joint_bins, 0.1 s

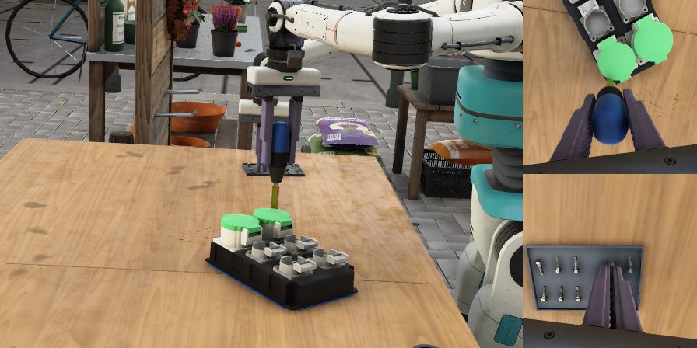R joints 70 35 -92 55 82 -70 105, 567 -329 775, 0 -3 -100, 99 13 0, 3. L joints 85 45 -87 98 85 -91 -12, 477 222 949, 0 3 -100, 91 42 1, 36. Torso joints 406. Base. Camera 337 1789 1363, 10 -96 -27, -99 -12 6

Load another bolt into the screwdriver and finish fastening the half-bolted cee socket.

128 128 128 128 128 128 128 0 128 128 128 128 128 128 128 1 128 128 128 128
